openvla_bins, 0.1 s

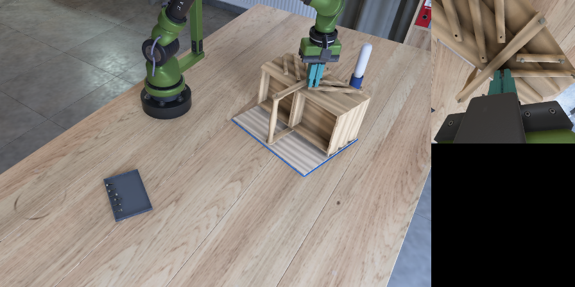R 271 -175 1022, 0 72 69, 100 -4 4, 6. Camera 1533, 1 -72 -69

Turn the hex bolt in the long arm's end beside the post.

127 128 128 127 158 157 0
